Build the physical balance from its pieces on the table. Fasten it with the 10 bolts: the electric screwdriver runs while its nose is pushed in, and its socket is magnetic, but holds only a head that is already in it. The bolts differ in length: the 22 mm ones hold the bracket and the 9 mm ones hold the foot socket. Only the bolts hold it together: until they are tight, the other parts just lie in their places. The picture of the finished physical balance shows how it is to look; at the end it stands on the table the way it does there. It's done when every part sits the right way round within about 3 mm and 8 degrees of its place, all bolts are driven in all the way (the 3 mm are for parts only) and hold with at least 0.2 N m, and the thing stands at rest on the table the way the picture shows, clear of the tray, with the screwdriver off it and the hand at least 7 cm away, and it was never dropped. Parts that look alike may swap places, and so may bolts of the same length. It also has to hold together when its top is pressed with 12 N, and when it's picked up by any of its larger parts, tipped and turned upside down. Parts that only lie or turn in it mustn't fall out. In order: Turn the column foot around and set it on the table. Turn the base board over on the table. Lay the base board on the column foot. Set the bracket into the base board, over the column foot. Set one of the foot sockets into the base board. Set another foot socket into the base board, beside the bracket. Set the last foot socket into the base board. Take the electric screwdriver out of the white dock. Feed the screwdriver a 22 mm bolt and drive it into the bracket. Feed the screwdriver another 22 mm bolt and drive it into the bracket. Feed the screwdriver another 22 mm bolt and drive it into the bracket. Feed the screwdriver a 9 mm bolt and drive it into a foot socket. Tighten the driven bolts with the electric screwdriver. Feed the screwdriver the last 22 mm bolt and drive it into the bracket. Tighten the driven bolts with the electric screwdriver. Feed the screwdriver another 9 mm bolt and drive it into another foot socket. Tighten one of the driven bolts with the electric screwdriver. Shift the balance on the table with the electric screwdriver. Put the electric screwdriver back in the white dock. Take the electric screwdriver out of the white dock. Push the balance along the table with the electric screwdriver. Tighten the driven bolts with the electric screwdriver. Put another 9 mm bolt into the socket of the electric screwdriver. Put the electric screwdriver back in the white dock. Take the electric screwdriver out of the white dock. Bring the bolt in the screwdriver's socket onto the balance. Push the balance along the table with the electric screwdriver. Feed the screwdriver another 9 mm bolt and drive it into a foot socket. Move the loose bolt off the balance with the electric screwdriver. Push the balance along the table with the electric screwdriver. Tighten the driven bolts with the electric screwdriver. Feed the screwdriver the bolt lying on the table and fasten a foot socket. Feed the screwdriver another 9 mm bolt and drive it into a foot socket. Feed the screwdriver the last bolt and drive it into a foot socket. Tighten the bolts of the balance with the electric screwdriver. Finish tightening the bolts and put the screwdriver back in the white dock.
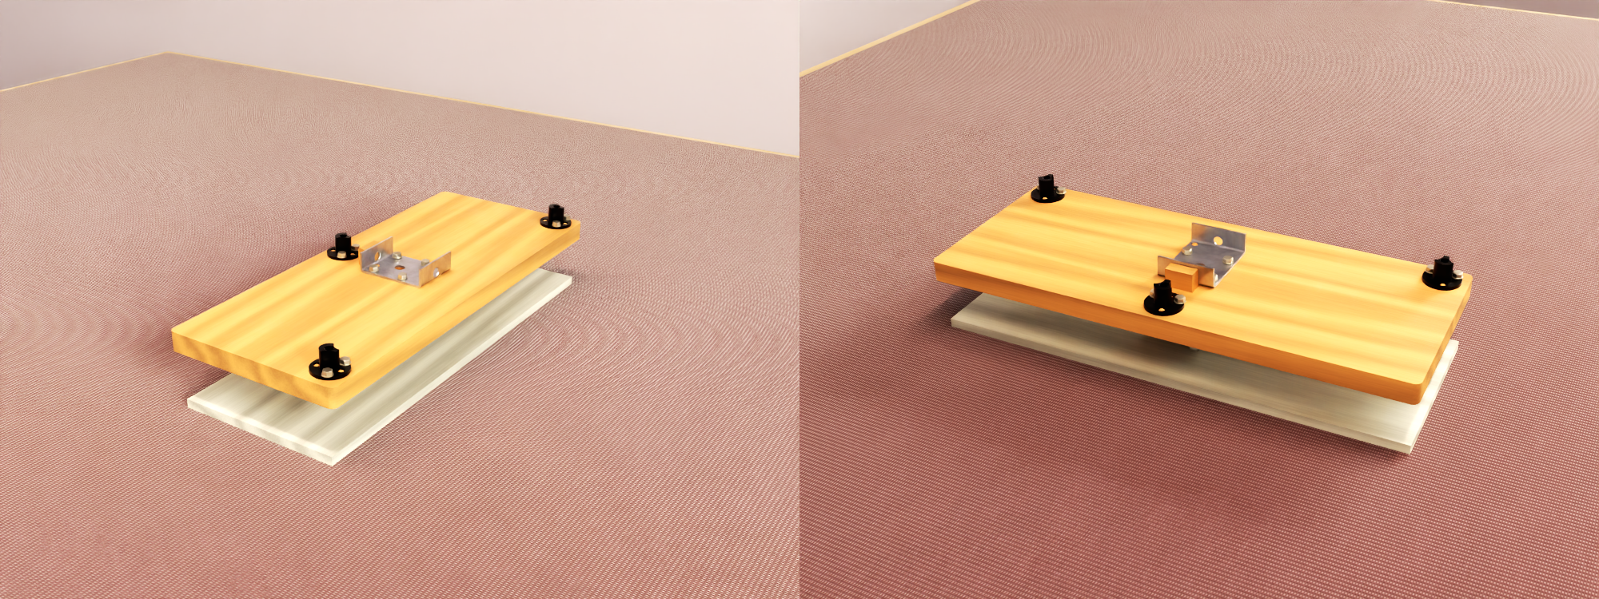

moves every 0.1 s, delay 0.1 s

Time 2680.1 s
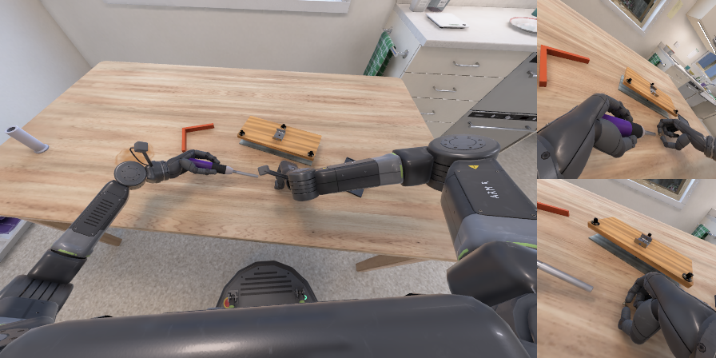C558 R510640338469595507517499598001t517535606i518559608m506544574r490540566l479539559e595571305 L457621340593534488495481402022t515474624i523436625m507435625r490457556l478458551e387605247 E497553

Ri500495500
Ri501495500
hold
Rt500502501
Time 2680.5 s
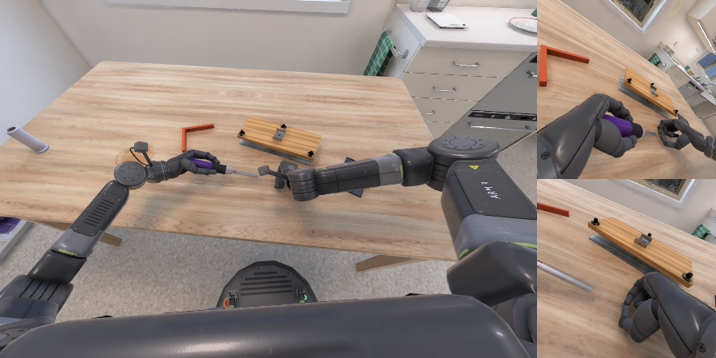C558 R510640338469595507517499598000t518538606i519553608m506544574r490540566l479539559e595571305 L457621340593534488495481402022t515474624i523436625m507435625r490457556l478458551e387605247 E497553

Rt500503501
Rt500504500
R501500500t500500499i500498498
R501497500t500501498i500496497m500499498r500500497l500500498
